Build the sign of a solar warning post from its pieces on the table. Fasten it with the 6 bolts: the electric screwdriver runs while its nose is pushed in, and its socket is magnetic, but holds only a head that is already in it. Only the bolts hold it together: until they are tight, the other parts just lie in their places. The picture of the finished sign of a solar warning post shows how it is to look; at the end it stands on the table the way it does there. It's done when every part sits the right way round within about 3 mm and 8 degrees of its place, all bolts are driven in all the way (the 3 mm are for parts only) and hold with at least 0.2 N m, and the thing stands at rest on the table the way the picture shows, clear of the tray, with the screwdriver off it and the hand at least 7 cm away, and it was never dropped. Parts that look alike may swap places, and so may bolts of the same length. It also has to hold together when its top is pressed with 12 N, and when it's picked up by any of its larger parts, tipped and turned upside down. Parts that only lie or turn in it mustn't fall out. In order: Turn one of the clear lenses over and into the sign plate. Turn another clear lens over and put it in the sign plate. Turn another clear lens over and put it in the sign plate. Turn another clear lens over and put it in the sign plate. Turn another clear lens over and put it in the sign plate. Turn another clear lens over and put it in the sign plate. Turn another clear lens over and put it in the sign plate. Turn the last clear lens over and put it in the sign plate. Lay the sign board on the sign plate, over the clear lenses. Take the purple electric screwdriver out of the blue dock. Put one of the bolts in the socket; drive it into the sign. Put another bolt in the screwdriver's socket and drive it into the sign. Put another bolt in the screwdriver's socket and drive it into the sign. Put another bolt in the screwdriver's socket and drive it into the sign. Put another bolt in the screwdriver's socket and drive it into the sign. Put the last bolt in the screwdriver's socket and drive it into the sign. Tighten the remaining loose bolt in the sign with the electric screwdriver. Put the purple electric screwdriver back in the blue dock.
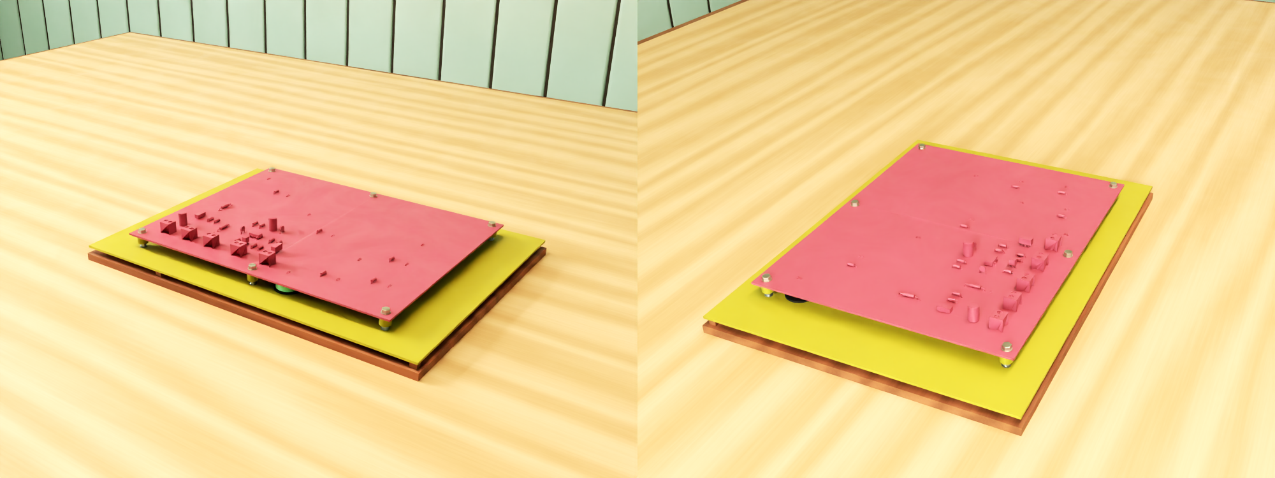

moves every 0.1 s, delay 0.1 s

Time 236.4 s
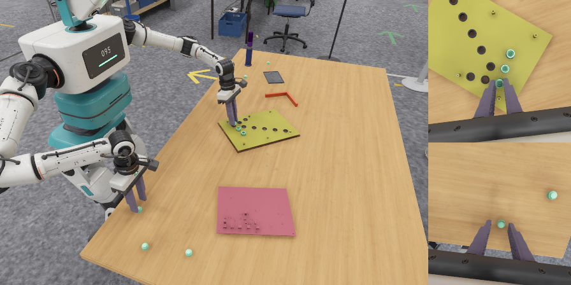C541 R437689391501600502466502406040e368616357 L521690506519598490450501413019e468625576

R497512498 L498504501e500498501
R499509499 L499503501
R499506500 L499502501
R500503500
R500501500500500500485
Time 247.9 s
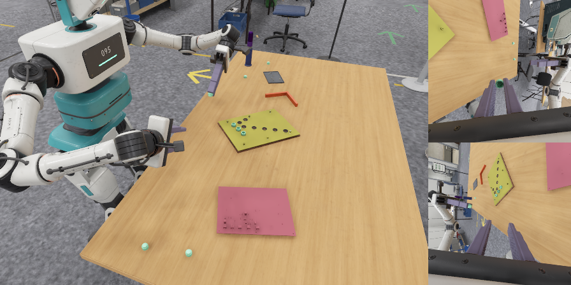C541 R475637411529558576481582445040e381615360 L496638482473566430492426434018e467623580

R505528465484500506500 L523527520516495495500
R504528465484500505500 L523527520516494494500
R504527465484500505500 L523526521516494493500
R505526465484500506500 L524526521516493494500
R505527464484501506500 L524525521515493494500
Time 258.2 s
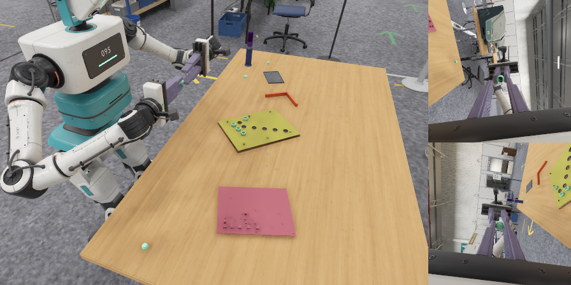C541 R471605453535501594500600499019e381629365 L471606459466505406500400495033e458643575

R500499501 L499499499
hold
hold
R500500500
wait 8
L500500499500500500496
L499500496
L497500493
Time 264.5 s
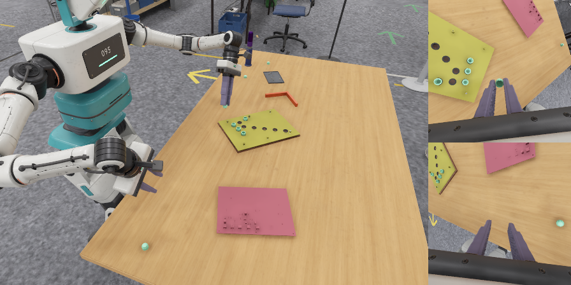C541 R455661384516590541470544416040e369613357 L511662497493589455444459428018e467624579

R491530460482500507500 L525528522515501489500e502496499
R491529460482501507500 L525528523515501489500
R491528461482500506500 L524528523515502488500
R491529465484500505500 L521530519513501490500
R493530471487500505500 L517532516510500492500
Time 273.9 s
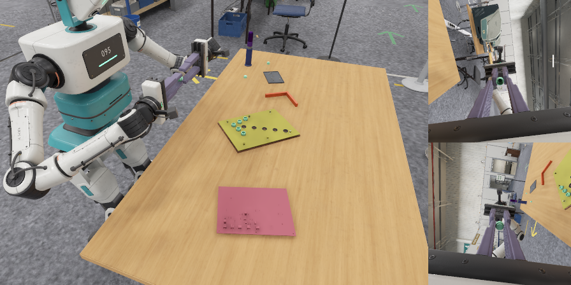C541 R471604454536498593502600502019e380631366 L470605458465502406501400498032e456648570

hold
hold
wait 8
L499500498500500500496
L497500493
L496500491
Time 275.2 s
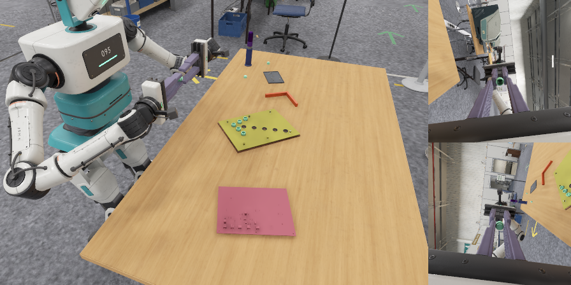C541 R471604454536498593502600501019e380631366 L470605456465502406501400498032e456648569

L496499492500500500506
L497499495
L498500497
L499500498
L500500499
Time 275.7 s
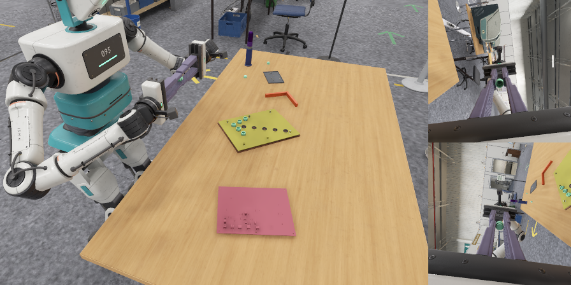C541 R471604454536498593502600501019e380631366 L468605454465502406501400498028e457648567

hold
L500500500500500500472
hold
L500500499
hold
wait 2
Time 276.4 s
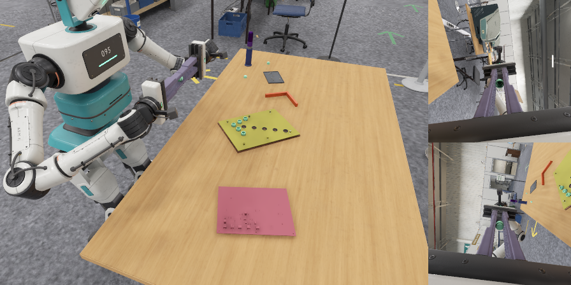C541 R471604454536498593501600501019e380631365 L468605453465502406501400498018e457648567

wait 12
R500500500500500500515
R500500500500500500513
hold
hold
hold
hold
hold
hold
hold
hold
R499500496499500500500 L502501504
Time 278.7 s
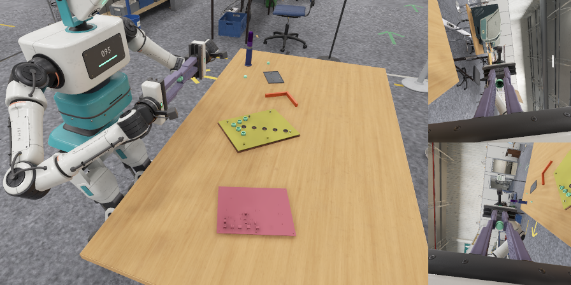C541 R471604454536498593501600502032e380631365 L468605453465502406501400498018e457648567

R495501487498500500500 L507504514501500499500
R492503481496500502500 L512510522504501497500
R491507482490500504500 L518520522510501493500
R492509484485499505500 L523529519514501490500
R492510486484499506500 L525532518515501489500
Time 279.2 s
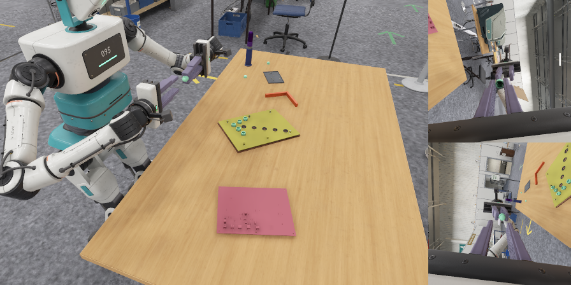C541 R468606448536507593498600493032e376627362 L474610461465511407495401491018e457645572

R492510487484500506500 L525532517515501489500
R492510487483500506500 L524532516516501489500
R493510487483500506500e504477495 L523532517516501489500
R493510487483500506500 L524532518515501489500
R492509486484500506500 L525531518515501489500
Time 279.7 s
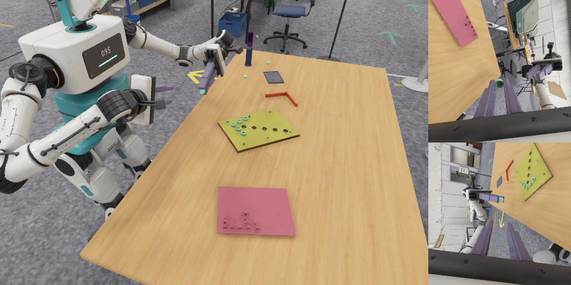C541 R464611440533540586487592462032e376614358 L487629471469544416474411463018e463635575

R492509486484500507500 L526531518516501489500
R492509486483500507500 L525531517516501488500
R492508486483500506500 L525531517515501488500
R491508486484500506500 L526530518515501489500
R491508485484500506500 L526530519515501489500
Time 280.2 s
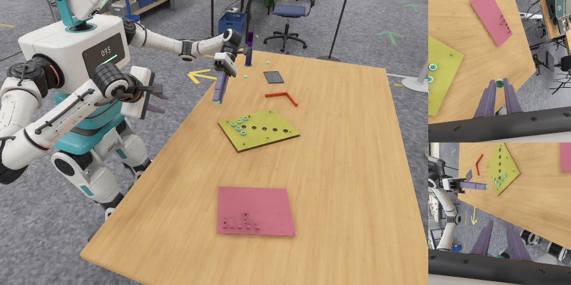C541 R459617433526568568477573436032e381606358 L502647481479572433456433441018e467629574

R492508485484499506500 L526531519516501489500
R492508485483499506500 L526530519516501488500
R491508485483500506500 L526530519515501488500
R491507485484500506500 L526529519515501489500
R491506485484500506500 L526528519515501489500
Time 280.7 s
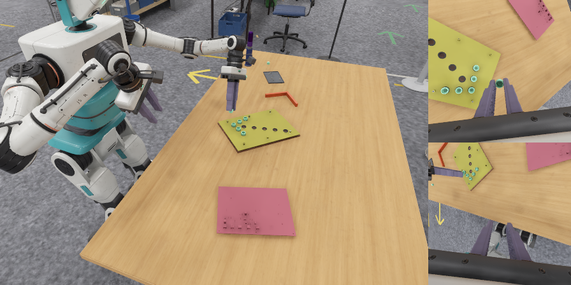C541 R454622424517589543470546416032e388599359 L517664492496591458443463427018e470625571

R491506485483500507500e512484505 L526528519515501488500
R491506485483500506500e510480505 L525529519514501489500
R492506484484500506500e507480505 L521531516512501491500
R492505486486500506500e506481505 L514531511508501493500e500507497
R494503489489500504500 L507528505504501496500
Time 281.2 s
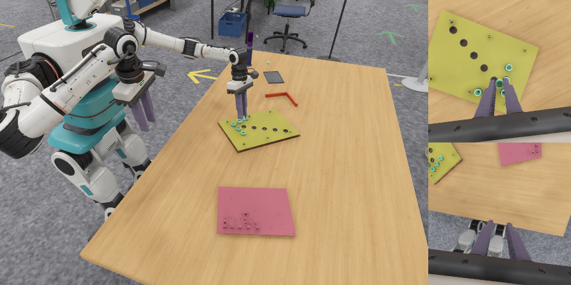C541 R449626416506599513466514407032e393589362 L531681503514598484437496423018e471625567

R496501493493500502500e503490503 L502519502
R498501497497500501500 L499510500
L500502500500499500500
hold
hold
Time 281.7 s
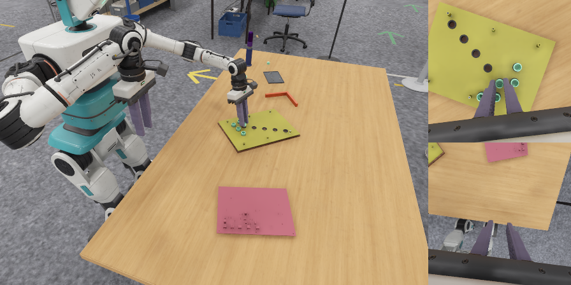C541 R447627412501600501466502406032e395585363 L533690504517598487436501423018e470628567

hold
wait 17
L500503500
L500505500
L499504500
L499502501
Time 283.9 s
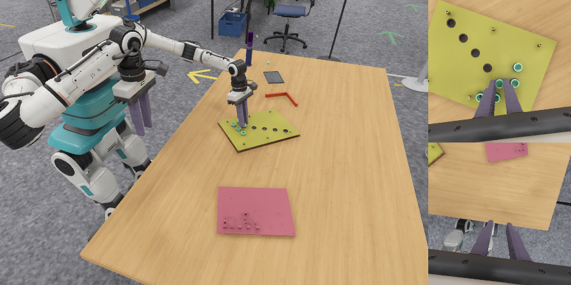C541 R447627412501600502466502406032e395585363 L532691504517598487437501423018e470628567

L499502501
L499502501
L499501501
hold
L498501501
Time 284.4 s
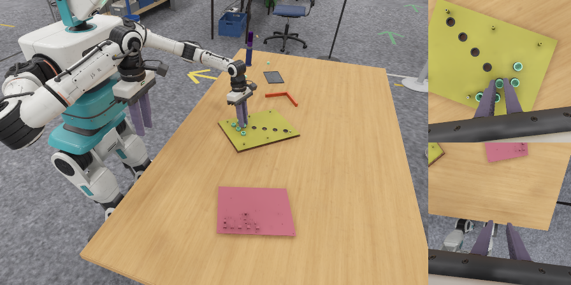C541 R447627412501600502466502406032e395585363 L532692505517598487437501423018e470629568

hold
L498502501
L498503501502500502500
L499504501505500506500
L500504500509501511500
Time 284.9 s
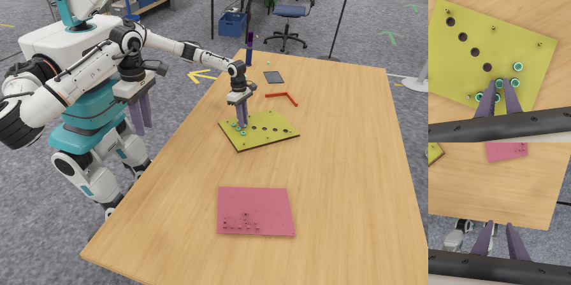C541 R447627412501600502466502406032e395585363 L532692505516598489437501423018e470629567

L500504500510500512500
L500503500508500509500
L500503500504500504500
hold
hold
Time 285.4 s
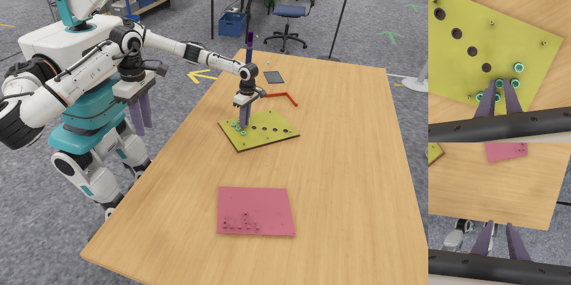C541 R447627412501600502466502406032e395585363 L532692505501600501436502423018e475624551

hold
hold
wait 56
L499502500500500500514
L499502500500500500507
hold
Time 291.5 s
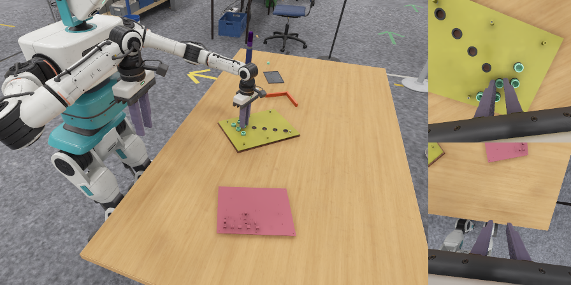C541 R447627412501600502466502406032e395585363 L532692505501600501436502423018e475624552

hold
hold
L500501499
hold
hold
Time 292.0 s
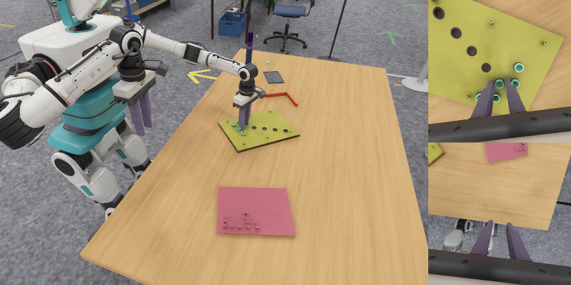C541 R447627412501600502466502406032e395585363 L532693505501600501436502423025e475624552

L500496500
L500486501
L498474501
L494464501500499500500
L487459503500497501500
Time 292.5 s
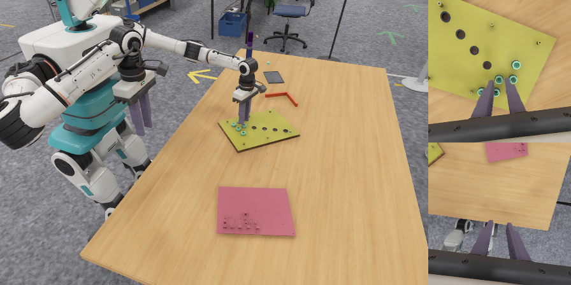C541 R447627412501600502466502406032e395585363 L531684505501600501436502423025e476622553

L478460504500495501500
L472462504500494500500e499488522
L468465505500494500500e500480525
L466466505500493501500e500474525
L466466505500493502500e500471523
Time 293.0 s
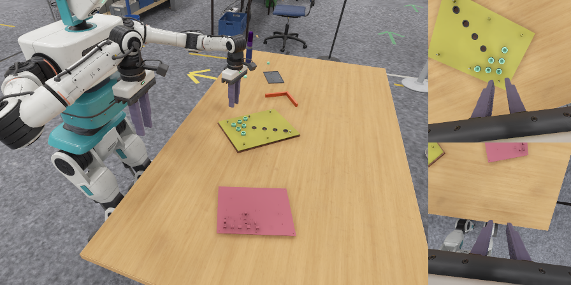C541 R447627412501600502466502406032e395585363 L515661507502600501446502416025e476612567

L466466504500493502500e499468520
L466467504500493501500e497466518
L466466505500493501500e495464517
L466466506500493502500e493464516
Re500500500 L467466505500494502500e492467513
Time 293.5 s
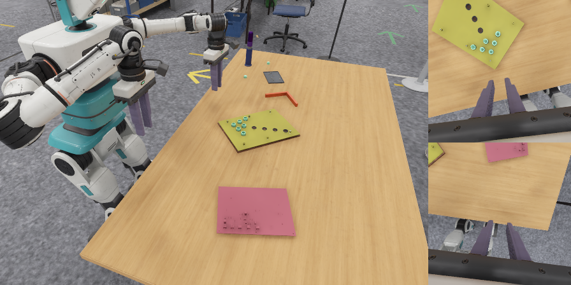C541 R448626412501600502466502406032e395585363 L498644510502600501456502410025e474597576

L467468505500494501500e491470511
L470471505500494501500e491475509
L477476503500495501500e493478506
L485485502500497501500
Le497493501
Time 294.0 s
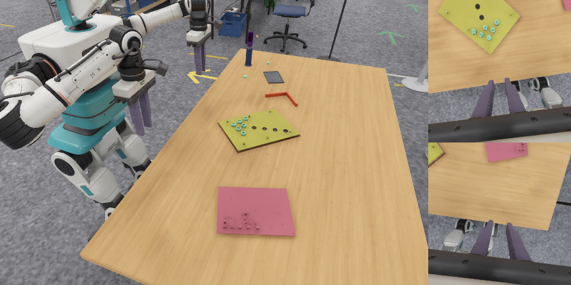C541 R447627412501600502466502406032e395585363 L482628512502600502466502406025e469581582

hold
hold
hold
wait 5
B500500501
R501500501 L499500501500499500500 B500500505
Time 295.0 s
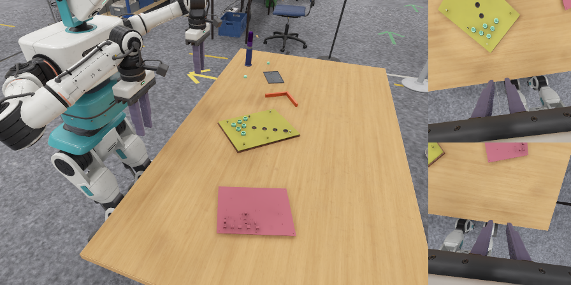C541 R447627412501600502466502406032e395586363 L482628512501600502466502406025e469580582

R503500503500499500500 L499500504 B499500511
R506500506500498500500 L499500508500498500500 B498500518
R507500508500497500500 L498500511500497500500 B497500525
R508500508500497500500 L497499512499497500500 B497500532
R508500508499497500500 L497499512499497500500 B497500538
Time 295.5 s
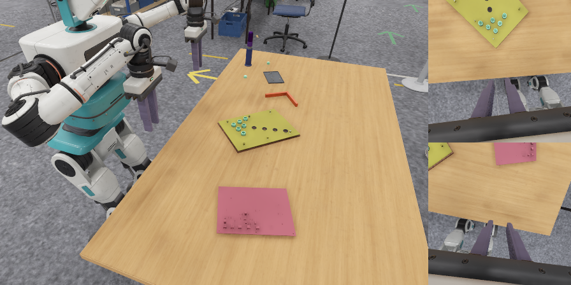C541 R454627421501600502476502403032e408585369 L479628523501600502476502403025e458581594

R507500509499497500500 L497500511500497500500 B496500544
R506500509500497500500e506495506 L497501510501497501500 B496500550
R505499509500497500500 L496500510500497500500 B495500555
R505499508500498500500 L495500509500498500500 B494499560
R504500508500498499500 L495500508500498500500 B494499564
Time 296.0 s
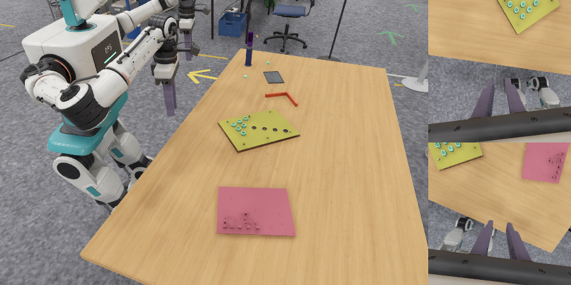C541 R466627441500600501497501400032e428584380 L468628547500600501498501400025e436582611

R503500507500498499500 L495499507500498500500 B494500568
R503501508500498500500 L496500507500498500500 B494500572
R502500508500498500500 L495500507500498500500 B493499576
R501500506501498500500 L495500505 B493499578
R500500504 L496499502500499501500 B493500579
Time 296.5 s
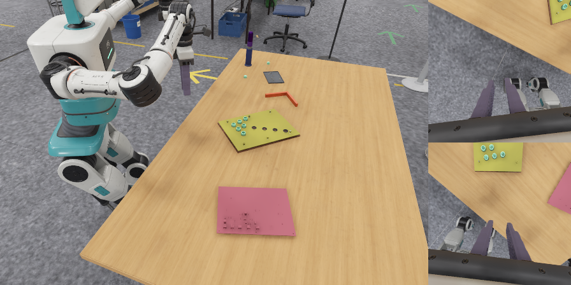C541 R474627478500600501532501405032e459583411 L440628578500600501532501405025e384584628

R500500504500499500500 L498500502500499501500 B493500580
R501500503 L498501502 B493499581
R500500501 L498500501 B493499582
R500500500 L499499500 B493499581
B493500580
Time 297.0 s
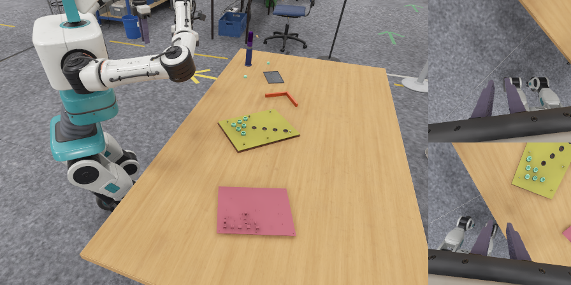C541 R469627514499600501561502421032e477583445 L404628597499600501560501420025e336584627

R500500499 L501500500 B493500578
R500500498 L502500499 B493500576
R501500497 L503500498 B493499573
R502500496500501500500 L505500499500501500500 B494499570
R503500495500502500500 L506500499 B494500566
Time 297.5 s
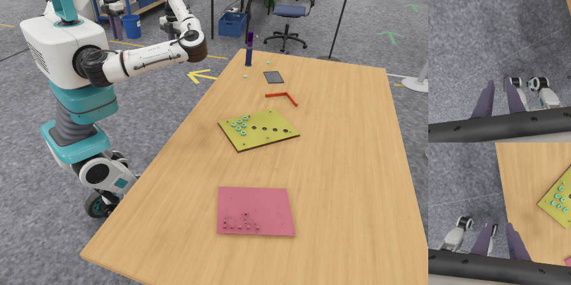C541 R457627540499600501580502440032e482583472 L372628603499600501580501439025e303584616

R503500494501502500500 L506500499500502500500 B494500562
R503500494501502500500 L507500500 B495500557
R504500493500502500500 L509500500500502500500 B496500551
R506500493500502500500 L510500500500503501500 B496500545
R506500492500502500500 L509500500 B496500540
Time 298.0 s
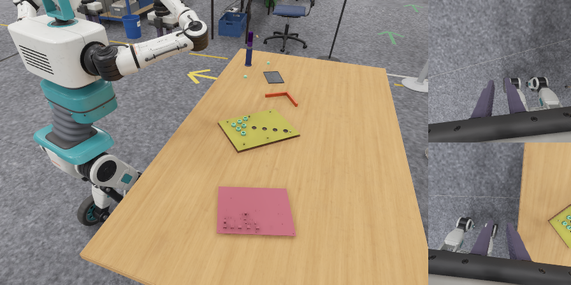C541 R442627558499600501591502458032e483584499 L346628601499600500590501457025e274583597

R506500491500503500500 L510500500500502500500 B497500534
R507500492500503500500 L511500501500503500500e508495503 B498500527
R508500492500503500500 L511500502500503500500 B498500521
R508500491500503500500 L512500501501503500500 B499500514
R508500491500503500500 L512500501501503500500 B499500507
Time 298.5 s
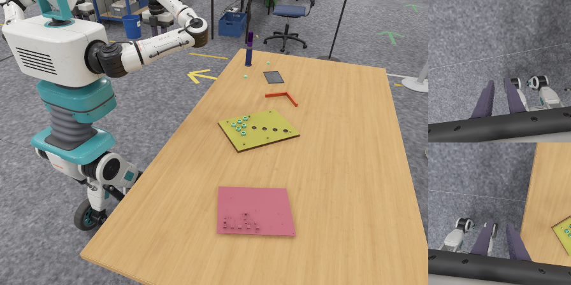C541 R437627561499600502593502463032e483585505 L338628599498600500593501463025e268581590

R508500492499503500500 L512500502500503500500 B502500501
R507500493499502500500 L511500501 B507500499
R504500496500501500500 L507500501500501500500 B515500500
R502501498 L503500501500501500500 B522500501
L501501502 B529500500
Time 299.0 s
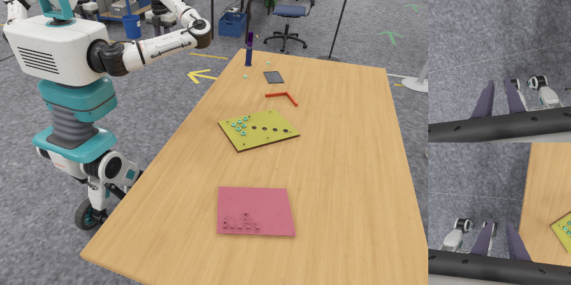C541 R441627561499600502592502460032e486585505 L344627602498600501592502460025e273580594

B535500500
R500500501 B541500500
B547500500
B552500500
B557500500
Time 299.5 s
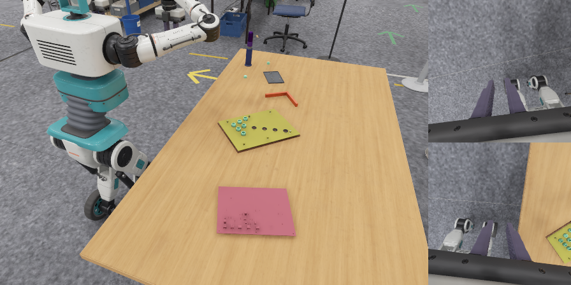C541 R451627582499600501592502460032e497585529 L354628624499600501592502460025e285580619

B561500500
B564500500
B566500500
B568500500
B569500500
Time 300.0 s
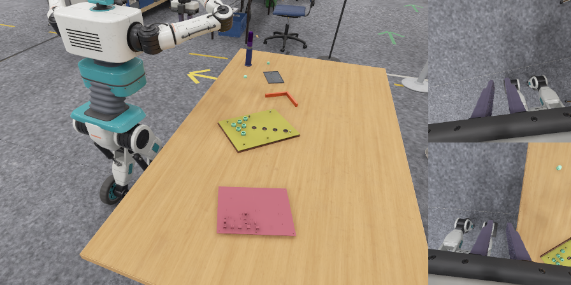C541 R466627615499600501592502460032e512585562 L369628657499600501592502460025e300580652

B569500500
B569500500
B568500500
B566500500
B564500500
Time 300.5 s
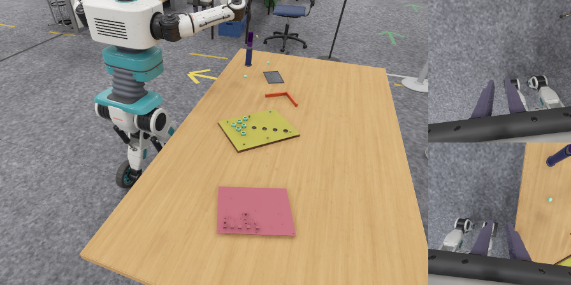C541 R481627647499600501592502460032e525585591 L384628688498600501592502460025e313580680

B560500500
B556500500
B551500500
B546500500
B541500500
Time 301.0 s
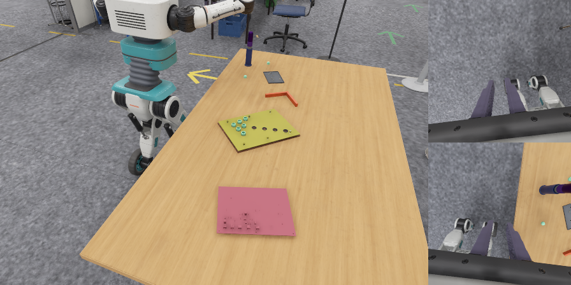C541 R494627677499600501592502460032e539585621 L397628719498600501592502460025e326580710

B535500500
B528500500
B521500500
B514500500
B507500500
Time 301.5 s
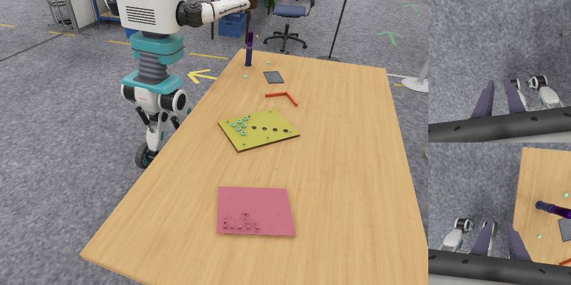C541 R502627694499600501592502460032e547585638 L405628736498600500592502460025e334580728

B502500498
R501500497500501500500 L502499499500501500500 B501500493
R504500495500502500500 L506499500500502500500 B504499486
R507501493500503500500 L510500501500502500500 B507499479
R507501492500503500500 L513501501500503500500 B509500472
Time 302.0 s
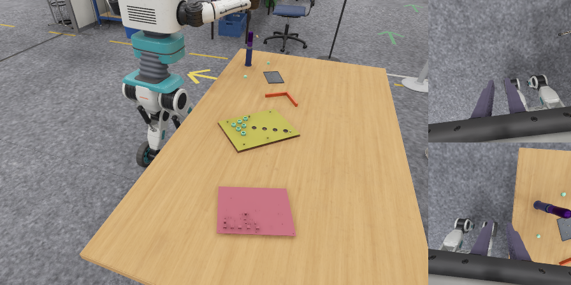C541 R507627691499600501589501455032e550586632 L411627738499600501589502455025e342580734

R506500491500503500500 L512500501500503500500 B510500465
R505499490500503500500 L511500500500503500500 B512500459
R506500490500503500500 L511500499500503500500 B513500453
R506500491500502500500 L511500499500503500500 B515499447
R504500491500502500500 L511500498500502500500 B516499442
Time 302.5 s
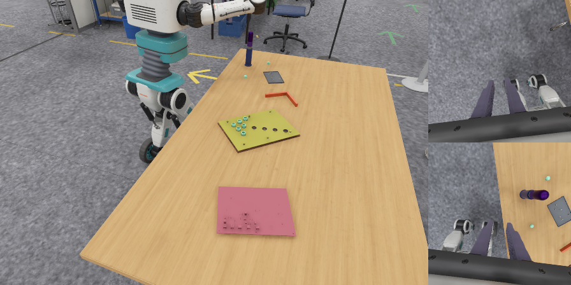C541 R520627679499600502579502439032e553586615 L435628742499600501579502439025e364579748

R504501491500503500500 L510500498500502500500 B518499438
R503500492 L508500498500502499500 B519499433
R502500493499502501500 L508500498500502499500 B520499429
R501500493e499497492 L507500497501502500500 B521498426
R501500493500502500500 L506500497501502500500 B522498424
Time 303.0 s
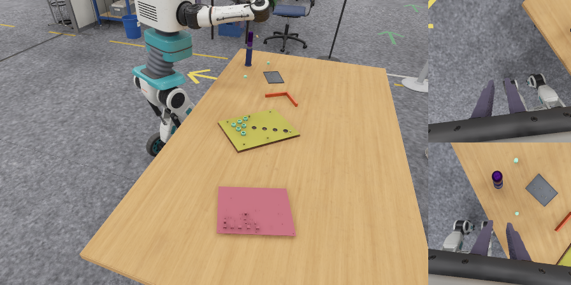C541 R538627652499600502555502417032e550587579 L479628739499600501556501417025e417578767

R501500494 L505500497 B522498422
R500500496500501500500 L503500498500501500500 B522498420
R499500497 L503500498 B523498419
R499500498 L502500498500501500500 B523499418
R500500499 L501500500 B523499418
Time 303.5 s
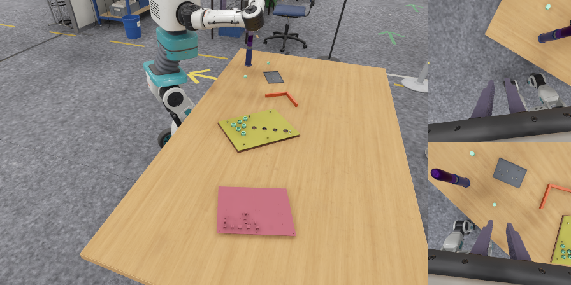C541 R548627621500600502525502403032e535587548 L520628723499600502525502403025e471578769

B522498420
B522498422
R501500501 L499500500 B522498423
R501500503 L498500502500499499500 B521499426
R502500504500499500500 L498500504 B520499429
